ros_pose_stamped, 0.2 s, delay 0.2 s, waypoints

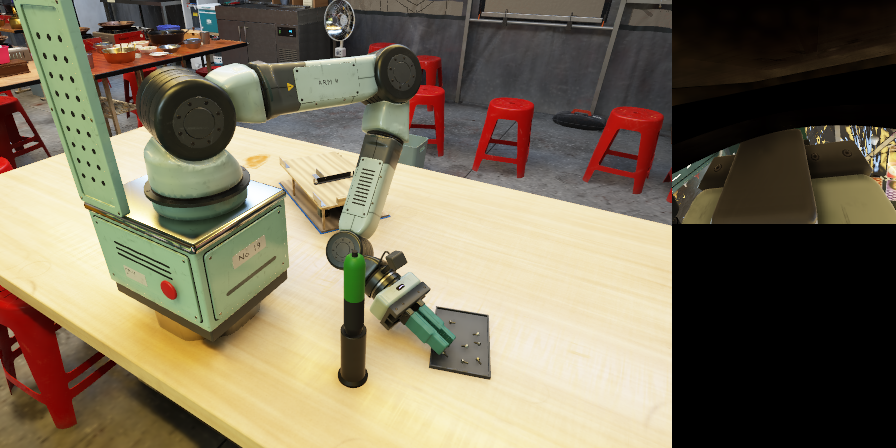R 116 -422 30, -20 -92 -35, 98 -21 0, 11. Camera -430 -567 579, 72 46 -51, 54 -84 -1
pose: {position: {x: 0.1156, y: -0.4219, z: 0.0301}, orientation: {x: 0.638, y: 0.517, z: -0.445, w: 0.358}}
gripper: {position: 0.0110}

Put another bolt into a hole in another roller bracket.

pose: {position: {x: 0.1156, y: -0.4219, z: 0.0221}, orientation: {x: 0.638, y: 0.517, z: -0.445, w: 0.358}}
